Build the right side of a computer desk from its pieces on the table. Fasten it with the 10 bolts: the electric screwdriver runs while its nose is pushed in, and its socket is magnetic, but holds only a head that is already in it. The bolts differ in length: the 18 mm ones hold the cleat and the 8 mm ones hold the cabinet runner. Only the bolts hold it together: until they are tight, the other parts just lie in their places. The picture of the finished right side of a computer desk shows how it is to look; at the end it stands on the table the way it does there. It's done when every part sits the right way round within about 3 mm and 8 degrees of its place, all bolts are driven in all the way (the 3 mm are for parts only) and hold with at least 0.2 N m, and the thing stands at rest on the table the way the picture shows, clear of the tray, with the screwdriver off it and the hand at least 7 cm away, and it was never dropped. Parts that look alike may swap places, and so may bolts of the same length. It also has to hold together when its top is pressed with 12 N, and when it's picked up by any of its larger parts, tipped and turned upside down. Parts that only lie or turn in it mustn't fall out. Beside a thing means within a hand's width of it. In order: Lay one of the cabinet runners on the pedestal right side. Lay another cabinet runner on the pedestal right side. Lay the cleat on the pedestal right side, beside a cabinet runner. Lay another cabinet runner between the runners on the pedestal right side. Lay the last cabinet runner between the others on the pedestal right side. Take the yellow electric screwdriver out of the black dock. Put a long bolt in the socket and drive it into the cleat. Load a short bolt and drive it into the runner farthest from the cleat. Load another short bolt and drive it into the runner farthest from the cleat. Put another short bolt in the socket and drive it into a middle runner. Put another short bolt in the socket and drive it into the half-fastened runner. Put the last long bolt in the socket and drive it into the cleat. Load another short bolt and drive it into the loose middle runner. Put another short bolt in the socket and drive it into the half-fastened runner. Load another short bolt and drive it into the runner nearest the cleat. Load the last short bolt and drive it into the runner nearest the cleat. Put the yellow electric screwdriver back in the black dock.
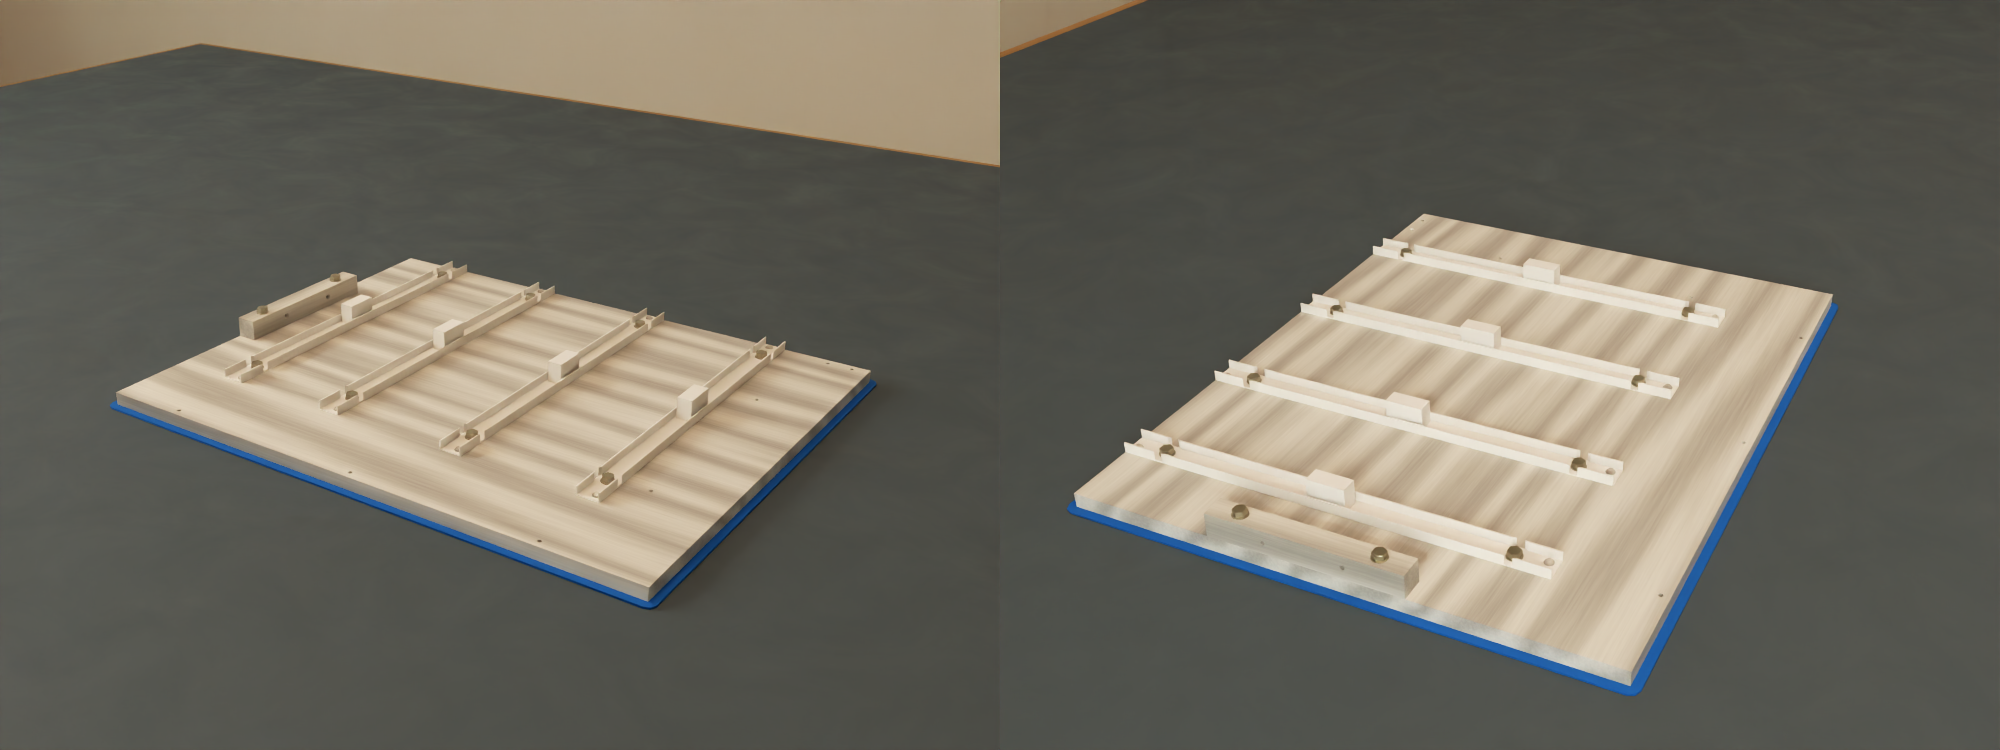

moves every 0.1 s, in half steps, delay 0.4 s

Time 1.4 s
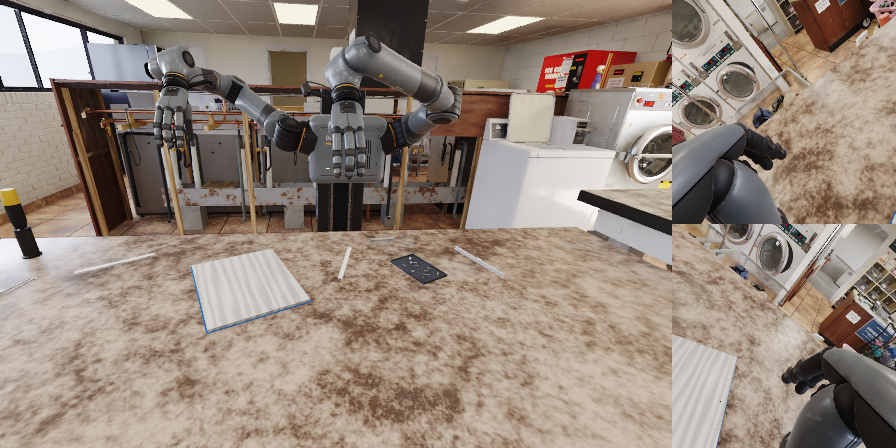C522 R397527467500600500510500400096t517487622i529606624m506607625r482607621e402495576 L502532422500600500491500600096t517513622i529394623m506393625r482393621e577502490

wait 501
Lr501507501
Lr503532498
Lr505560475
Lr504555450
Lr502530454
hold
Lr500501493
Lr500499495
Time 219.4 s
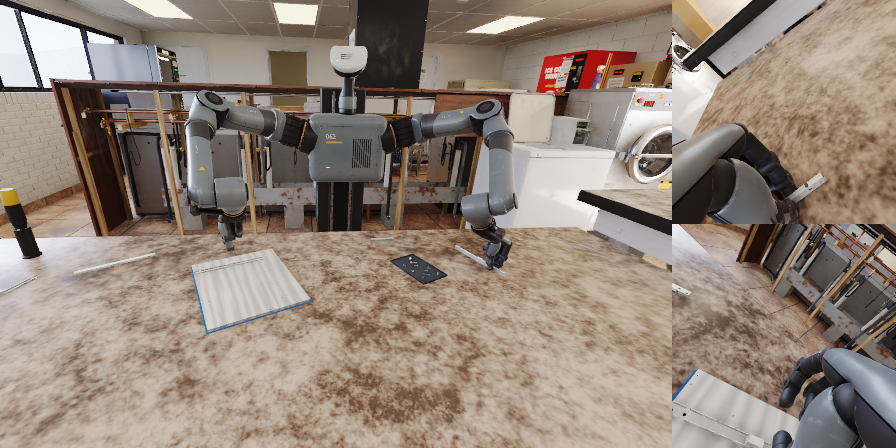C522 R424601454496600500468499595011t517527608i526565609m506544575r487540566e405510499 L622614458499600500407499462000t517462623i524447624m506446624r486457557e622511514

hold
hold
hold
hold
hold
hold
hold
hold
hold
hold
hold
hold
hold
hold
hold
Lm500504498
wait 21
R504498500501502498500 L500490500
R513494500503504495500 L499474502
R527486500503508488500 L499456502e502474514
R540480500504512482500 L499438502500498500500
R551476500504516478500 L485432508506490501500
R562474501506518474500e500498500 L465438517516478503500
R568470502506518470500 L447452523523468507500
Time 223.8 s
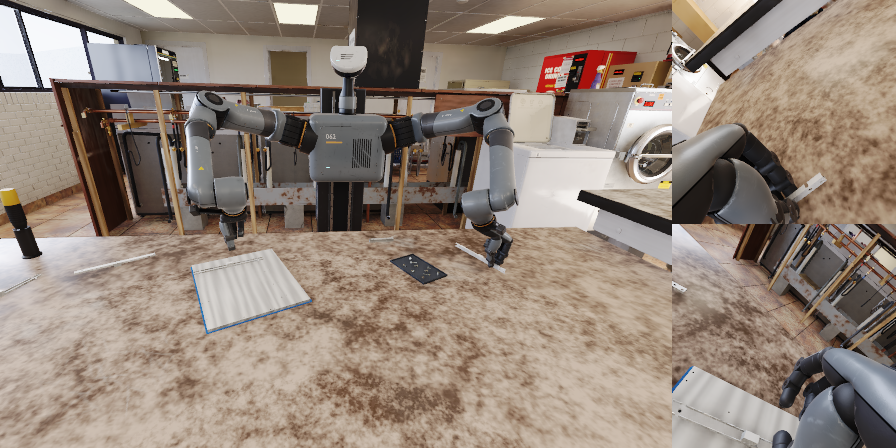C522 R427599454501600501471499596011t517527608i526565609m506544575r487540566e405510498 L622609458499600500407499462000t517462623i524447624m506446624r486457557e622508516

R568466497504518469500 L429466523530458512500
R568466497504520469500 L421476526532452516500
R572468499504520469500 L421482526532450518500
R573468500501520470500 L423488525530450521500
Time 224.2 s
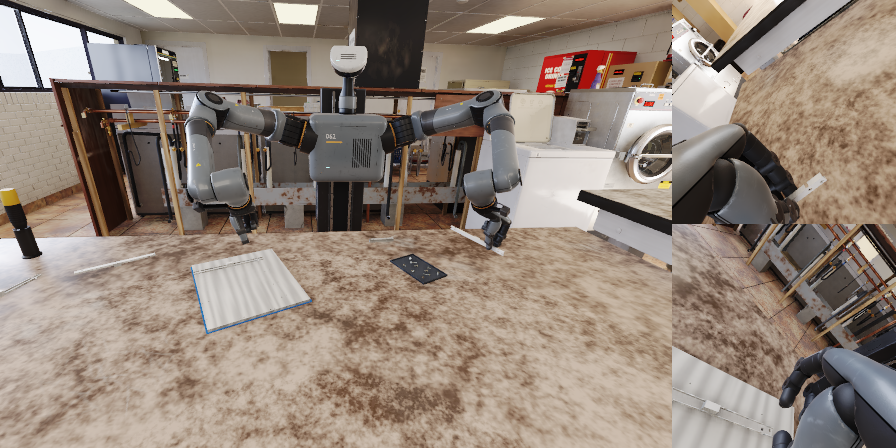C522 R441593455520598504483499599011t517527608i526565609m506544575r487540566e405510499 L615595462496600509414501449000t517462623i524447624m506446624r486457557e621504516

R573466500500520469500 L428492525528448525500
R572468499500520469500e493498510 L431492522526448528500
R570470498498520468500 L432492516523450531500e508526502
R571468496495520469500 L433490510520448532500
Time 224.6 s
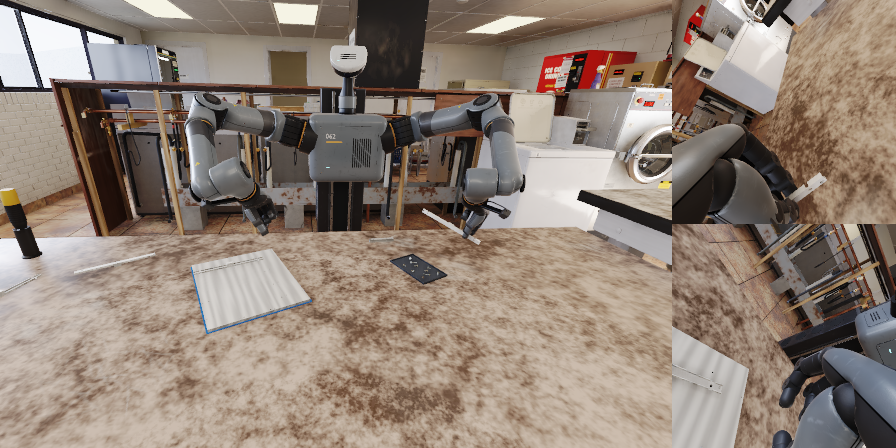C522 R455587454539592503496499600011t517527608i526565609m506544575r487540566e404511499 L600591467480595524435505425000t517461623i524447624m506446624r486457557e618507511

R570470498495518469500 L433488505517448533500
R571470501495518469500 L437488503512448535500
R571474501492520470500 L441490502509448536500
R572474504491520469500 L443490499507448537500
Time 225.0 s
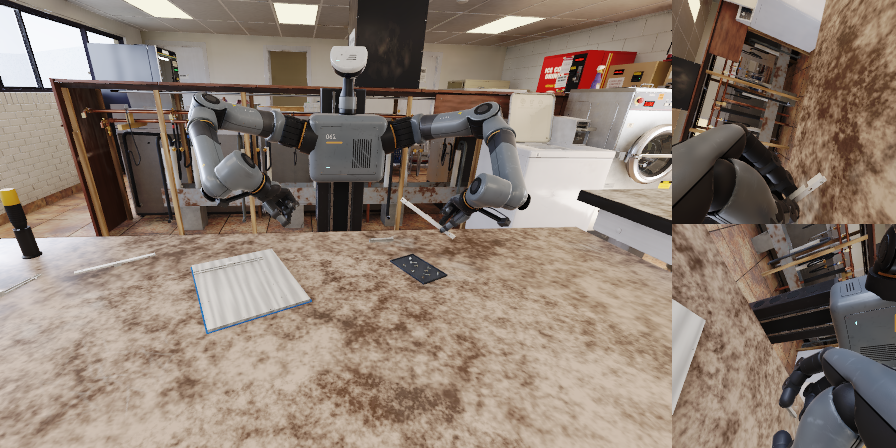C522 R474579454561579493513499599011t517527608i526565609m506544575r487540566e402512502 L581588471447581526470511405000t517461623i524447624m506446624r486457557e619514510

R573474506491520469500e489504513 L444490495501448538500
R573472506490520471500 L445492489499448539500
R570476507487520472500 L448494484497448538500
R571478505487520472500 L450494480493448537500e524512543
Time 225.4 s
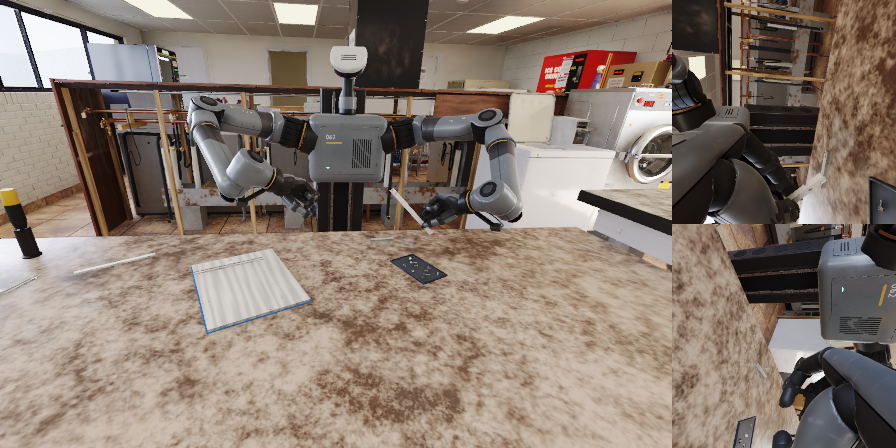C522 R490572453575563480527499596011t517527608i526565609m506544575r487540566e400514504 L567585471422562506504515401000t517461623i524447624m506446624r486457557e626519517

R571476501487520472500 L451490478488448534500m500504499
R572478499486520473500 L453488473486448533500
R570482498485518475500 L455490469482448533500
R567484495485514480500 L458492464479446530500
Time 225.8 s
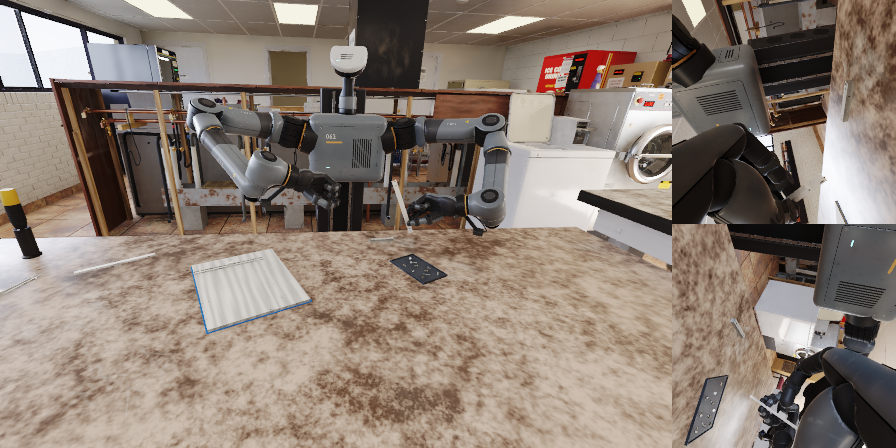C522 R506565454582543464541499591011t517527608i526565609m506544575r487540566e398515506 L555582466412538472537518409000t517461623i524447624m506446624r486457557e631522526

R563486490488512483500 L457492459477446529500
R555492487493510488500 L459494456476448526500e501544503
R549502482496506494500 L460496454474450521500m500504498
R539506479 L466498459478458514500
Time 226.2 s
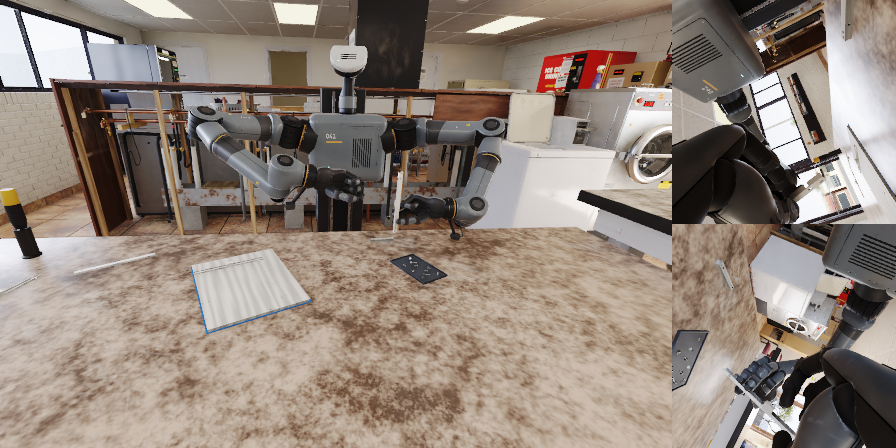C522 R522560453583524450552499586011t517527608i526565609m506544575r487540566e399522502 L545578458424511436564519426000t517461623i524447624m506446625r486457557e635527533

R528504484 L477502469484470510500
R518500491 L489500481490480506500
L496500494
R502498501498500499500
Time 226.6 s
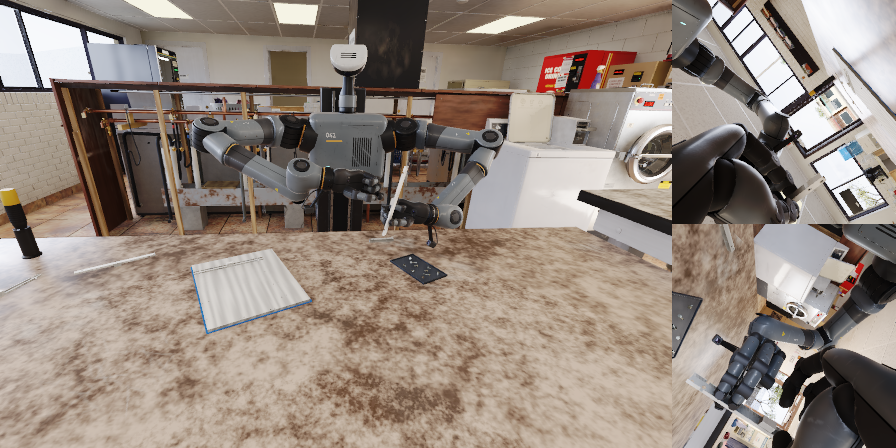C522 R532560449582518446556499583011t517527608i526565609m506544575r487540566e405529495 L537576447450487414583519448000t517461623i524447624m506446624r486457557e634538532

hold
hold
hold
R499500502
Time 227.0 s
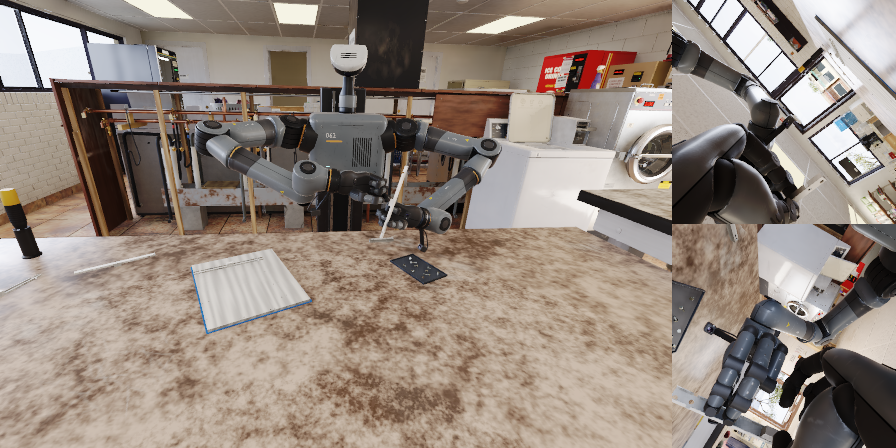C522 R535560447582518445556499583011t517527608i526565609m506544575r487540566e406530493 L536575445458482411587520455000t517461623i524447624m506447624r486457557e633542531

hold
hold
hold
hold
hold
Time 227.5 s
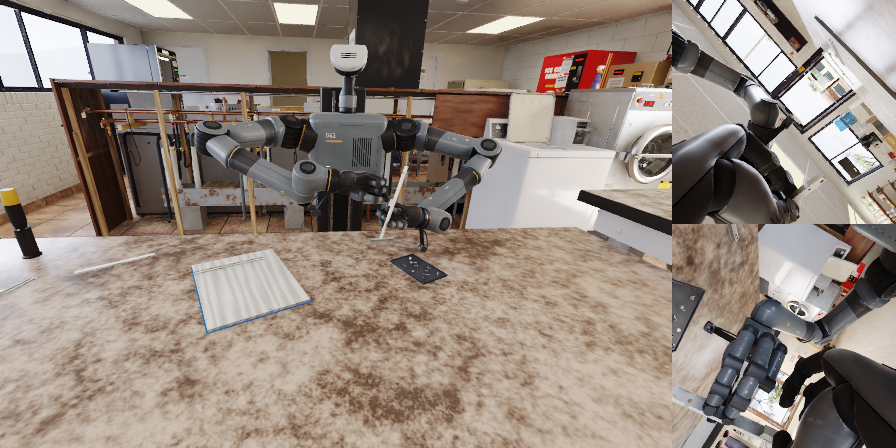C522 R535560447582517445556499583011t517527608i526565609m506544575r487540566e406530494 L536576445458482411587520455000t517461623i524447624m506447624r486457557e633542531

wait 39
Lm500504497
hold
Lm500504498
hold
hold
hold
hold
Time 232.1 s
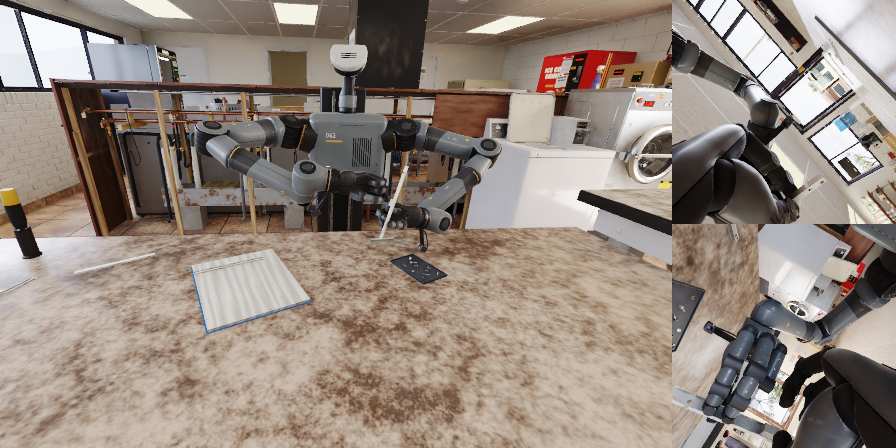C522 R535560447582517445556499583011t517527608i526565609m506544575r487540566e406530494 L536576445458482411587520455000t517461623i524447624m506447624r486457557e633542531

hold
R503500499
R510500494499504502500
R515502487
R516504486501504503500
R515504487501504503500
R513502491
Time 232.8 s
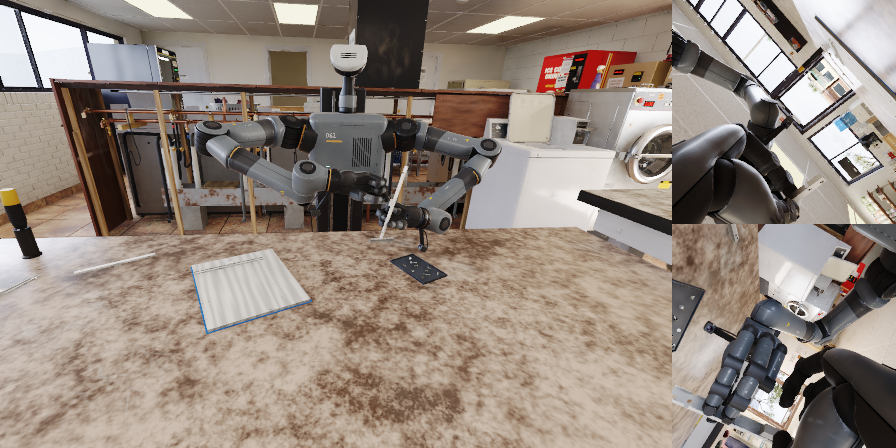C522 R535560447582518445556499583011t517527608i526565609m506544575r487540566e407530493 L536576445458482411587520455000t517461623i524447624m506447624r486457557e633542531

R511502492
R506502496
hold
hold
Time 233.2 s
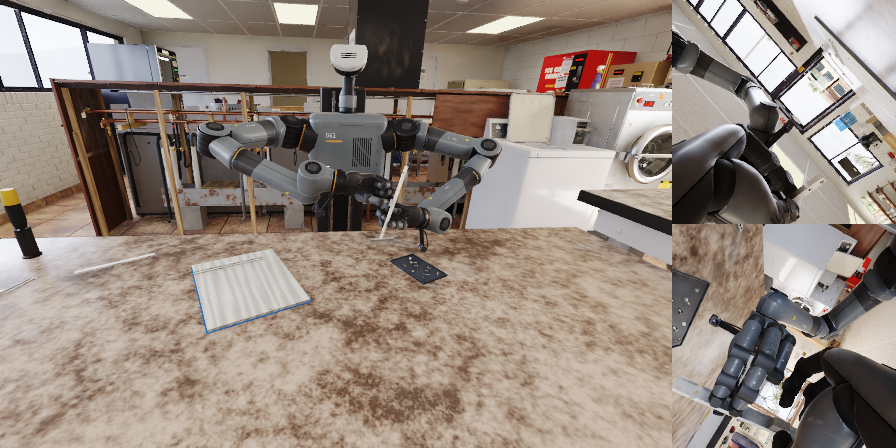C522 R538561444580519443558500581011t517527608i526565609m506544575r487540566e409531491 L536576445458482411587520455000t517461623i524447624m506447624r486457557e633542531

hold
hold
hold
hold
hold
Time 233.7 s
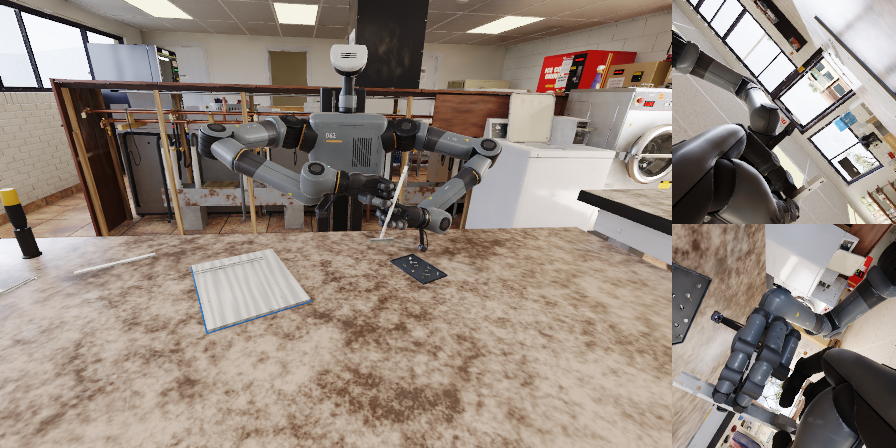C522 R540561443580519443558500581011t517527608i526565609m506544575r487540566e411531490 L536576445458482411587520455000t517461623i524447624m506447624r486457557e633542531

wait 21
Rt500503500i500497500
Rt500505500i500495500
hold
Ri500495500
Ri500495500
Rt500501500i500495500 Lt502488496m500503499
Rt500503500i500495500
Rt500499500i500495500
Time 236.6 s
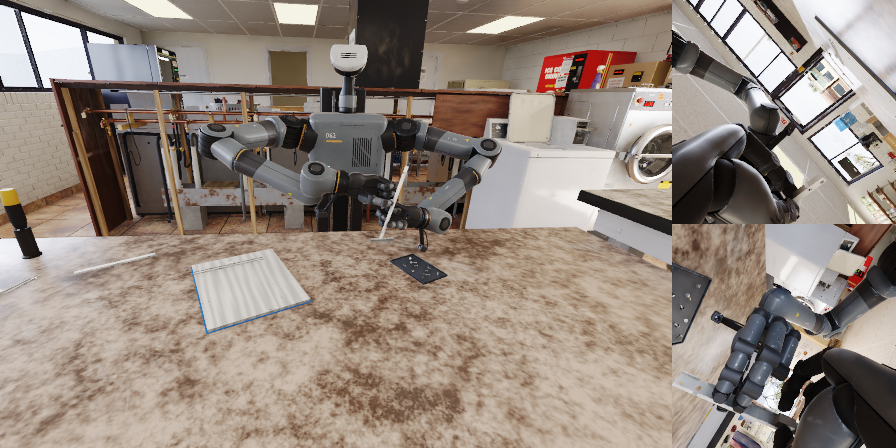C522 R540561443580519443558500581004t517531608i525560609m506544575r487540566e411531490 L536576445458482411587520455000t517461623i524447624m506447624r486457557e633542531

Rt500501499i500499499
Rt501503498i500498498m500500499r500500499
Rt501505498m500500497r500500497
Rt501505498i500496498
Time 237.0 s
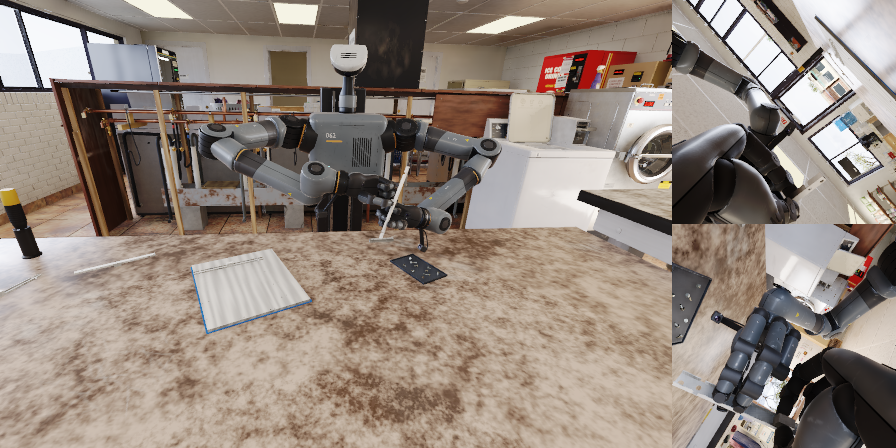C522 R540561443580519443558500581001t517532608i525555609m506544575r487540566e411531490 L536576445458482411587520455000t517461623i524447625m506447624r486457557e633542531

Rt501506498m500500497r500500497
Ri500495497m500500497r500500497
Rt501507498m500500497r500500497
Rm500500497r500500497 Lt502489496
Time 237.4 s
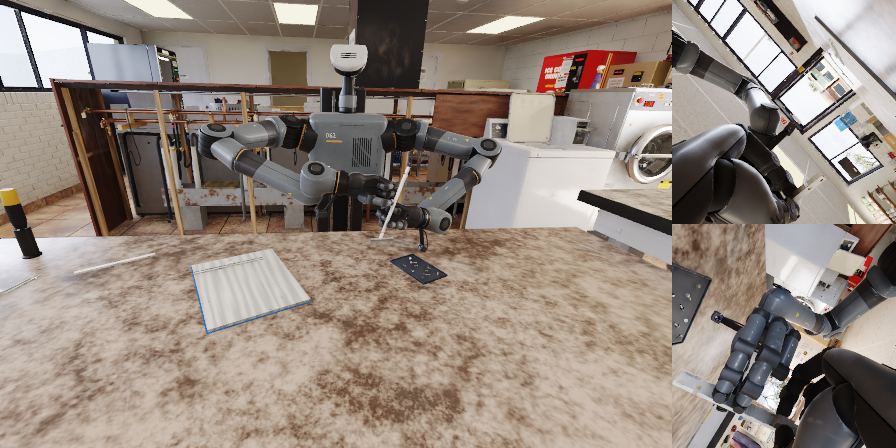C522 R540561443580519443558500581000t517532607i525555609m506544573r487540565e411531490 L536576445458482411587520455000t517461623i524447625m506447624r486457557e633542531

Rm500500497r500500497 Lt501495498i500503499m500502499
Rm500500497 Lt500501500i500499500m500499500
Rm500500497r500501498
Lt500501500i500498500m500498500
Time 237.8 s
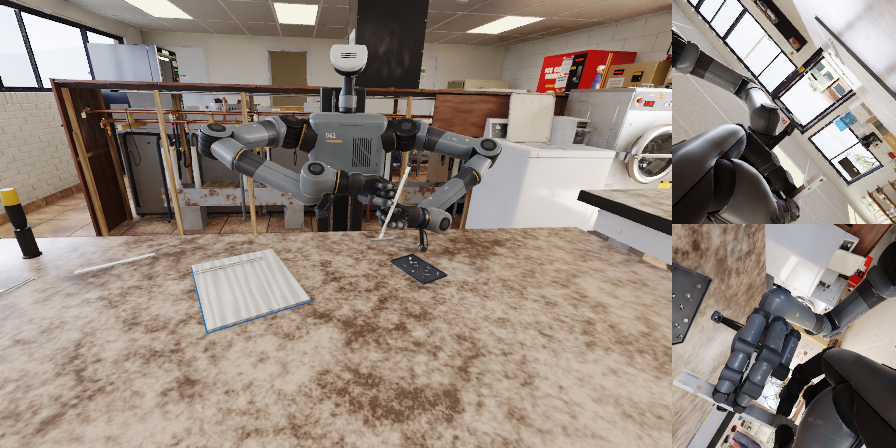C522 R540561443580519443558500581000t517533608i525555609m506544569r487541560e411531490 L536576445458482411587520455000t517461623i524447625m506447624r486457557e633542531

Rm500501498r500501499 Lt500502500i500498500m500498500
Rr500501499 Lt500503500i500497500m500496500
Rr500501499 Lt500506500i501493500m500494500r500501504
Ri500494497r500501499 Lt500504500r500501505
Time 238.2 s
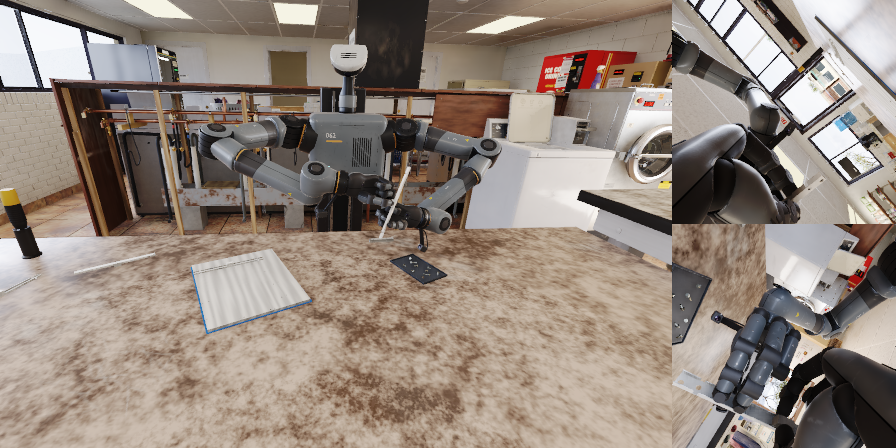C522 R540561443580519443558500581000t517533608i525555609m506544565r487541558e411531490 L536576445458482411587520455001t517463623i524446625m506446624r486457557e633542531

Lr500501505
Lr500501505
Lt500506500i501494500m500494500r500501505
Lm500493500
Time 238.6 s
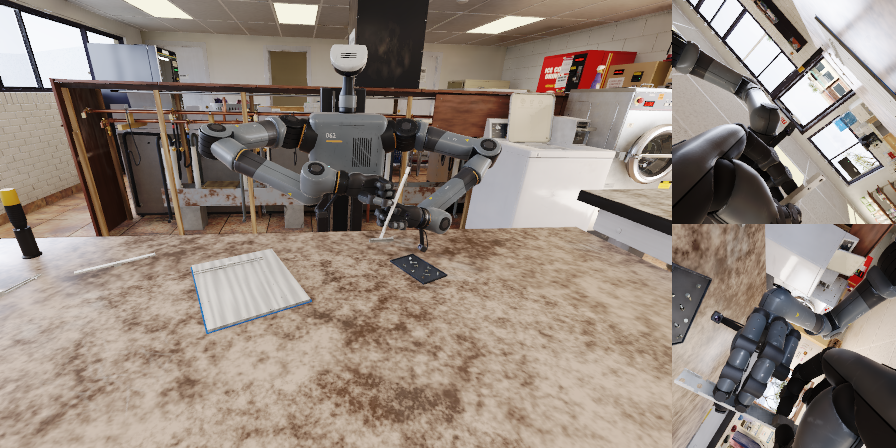C522 R540561443580519443558500581000t517533608i525555609m506545564r486543557e411531490 L536576445458482411587520455012t517468623i525439625m506440624r487458560e633542531

hold
hold
L503500504
L506502510
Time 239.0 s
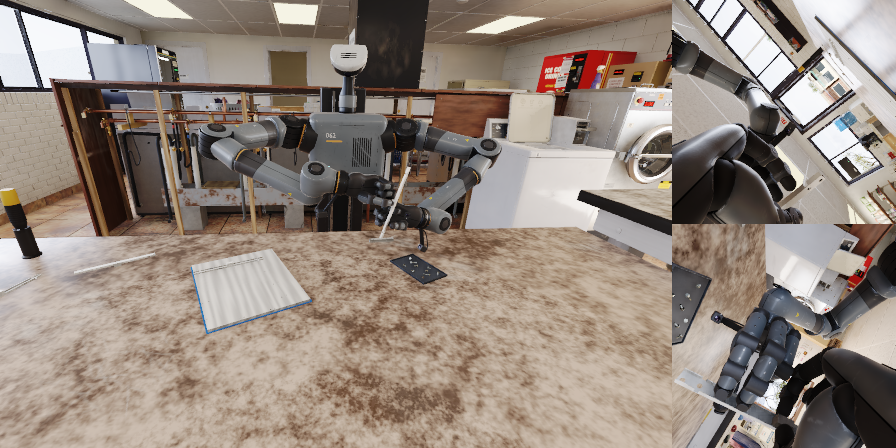C522 R540561443580519443558500581000t517533608i525555609m506545564r486543556e411531490 L536576445458482411587520455022t517472623i525434625m506434624r487460566e633542531

L509504518
L511506528
L512506530
Rt501505497 L512506526
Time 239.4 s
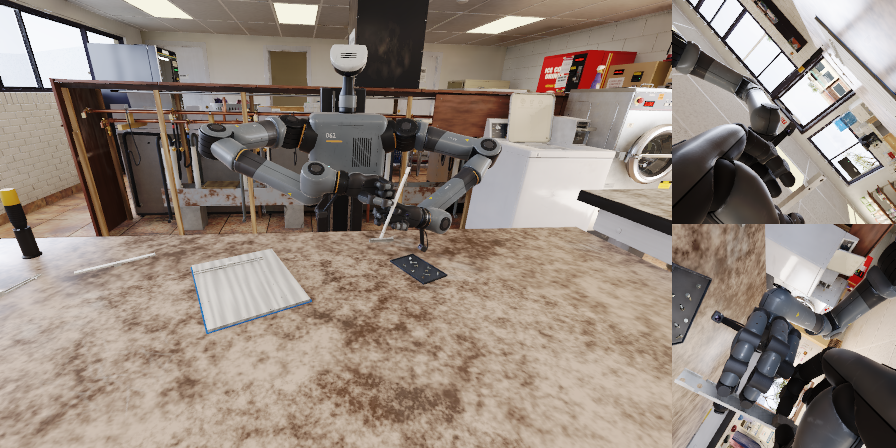C522 R540561443580519443558500581000t517533608i525555609m506545564r486543556e411531490 L536576445458482411587520455026t517474623i525432625m506432624r487460566e633542531

L508506520
hold
Rt501506498
hold
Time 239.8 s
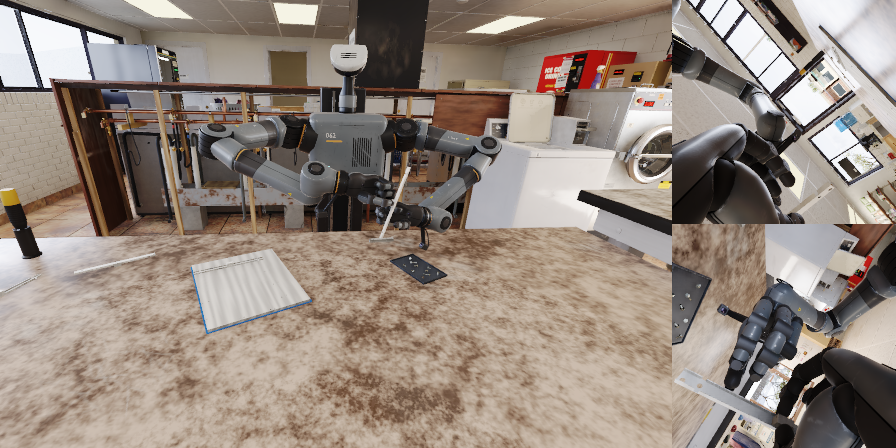C522 R540561444580519443558500581000t517533608i525555609m506545564r486543556e411531490 L539577452458482411587520455026t517474623i525432625m506432624r487460566e635540536

hold
hold
hold
hold
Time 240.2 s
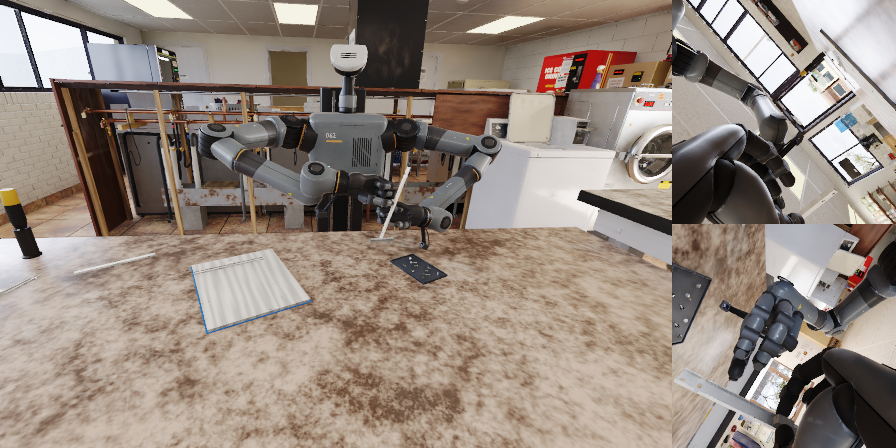C522 R540561443580519443558500581000t517533608i525555609m506545564r486543556e411531490 L540578453458482411587520455026t517474623i525432625m506432624r487460566e635540537

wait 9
Ri500494496
hold
hold
hold
hold
hold
hold
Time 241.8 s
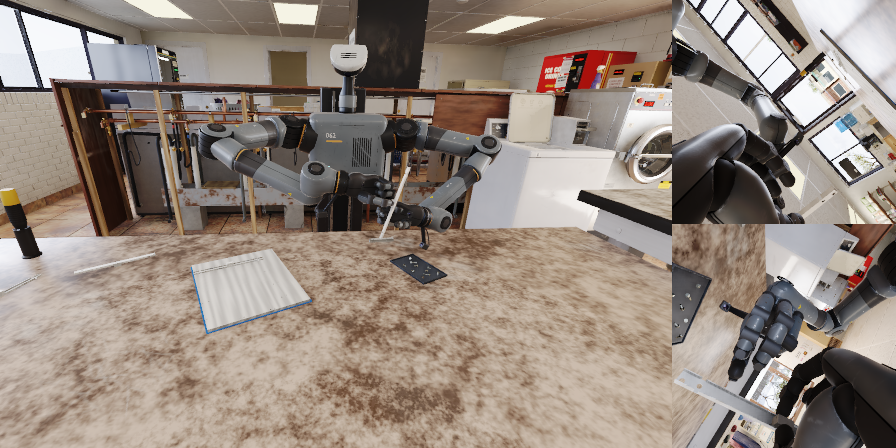C522 R540561443580519443558500581000t517533608i525555609m506545564r486543556e411531490 L540578453458482411587520455026t517474623i525432625m506432624r487460566e635540537

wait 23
R497500501 L502500501
R485498508 L505500507
R471498508502504501500 L510502516
R461502488506514505500 L517504519504498497500
R455508465510524512500 L529506514507498495500
R450514447511530514500 L540504500514496494500
R451516436515532514500 L547500485519494494500
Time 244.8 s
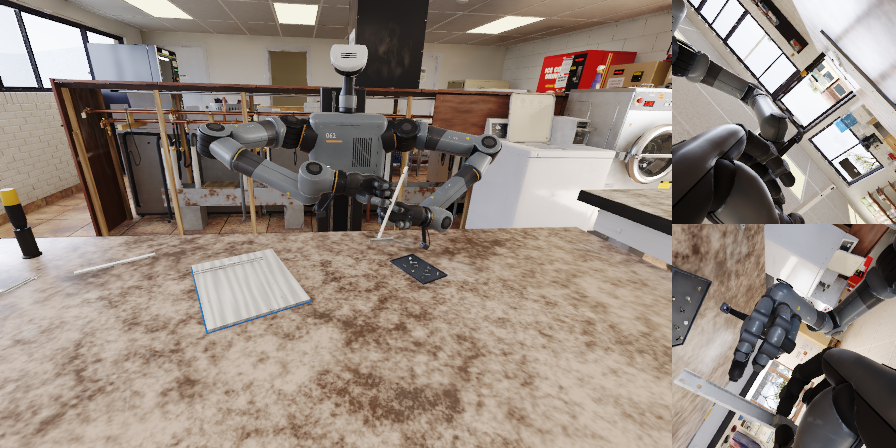C522 R536561444579520442559500580000t517533608i525555609m506545564r486543556e408531492 L541578454458482411587520455026t517474623i525432625m506432624r487460566e636539538

R451516432518536513500 L552500476522492491500
R447516430520540514500 L555504473525492490500
R444518433522542515500 L556502472527492491500
R442520436525542512500 L558502472528490489500
